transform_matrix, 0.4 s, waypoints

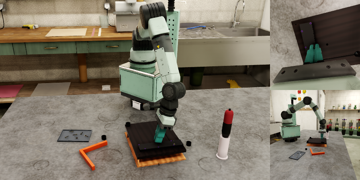R 361 334 79, 19 -16 -97, -63 -78 0, 5. Camera 1141 840 712, -71 -58 -40, -63 78 0
matrix: 0.752 -0.631 0.189 0.361 -0.610 -0.776 -0.159 0.334 0.248 0.004 -0.969 0.079; gripper: 0.005

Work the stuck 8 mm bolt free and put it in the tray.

matrix: 0.753 -0.631 0.189 0.361 -0.610 -0.776 -0.160 0.334 0.247 0.005 -0.969 0.085; gripper: 0.000
